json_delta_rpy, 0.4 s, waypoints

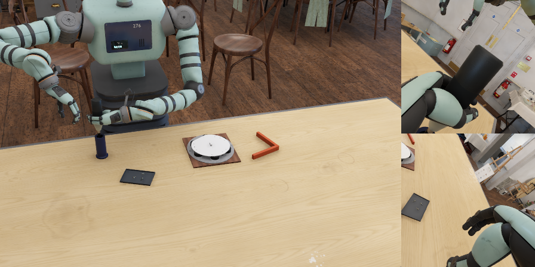R 505 -272 271, 0 0 -100, 76 65 0, 46, tips 13 10 105, 20 69 105, 6 69 105. L 336 -196 171, -63 -76 -15, -77 64 4, 0, tips 11 -36 103, 19 -50 103, 5 -42 103. Base. Camera 1898 -235 1050, -81 25 -53, 28 96 2

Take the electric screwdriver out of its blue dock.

{"right": {"position": {"x": -0.1, "y": 0.3, "z": -0.2}, "thumb": {"thumb_x": 0.1, "thumb_y": 0.2, "thumb_z": 0.0}, "index": {"index_x": 0.0, "index_y": 0.2, "index_z": 0.0}, "middle": {"middle_x": 0.0, "middle_y": -0.2, "middle_z": 0.0}}, "left": {"position": {"x": 1.1, "y": 0.8, "z": 61.6}, "rotation": {"roll": 0.0, "pitch": -0.1, "yaw": -0.1}, "thumb": {"thumb_x": 1.0, "thumb_y": -11.0, "thumb_z": -4.0}, "index": {"index_x": 0.1, "index_y": 4.6, "index_z": -1.0}, "middle": {"middle_x": -0.2, "middle_y": 2.5, "middle_z": -1.5}}, "base": {"forward": 0.0, "left": -0.1, "turn_left": 0.0}}
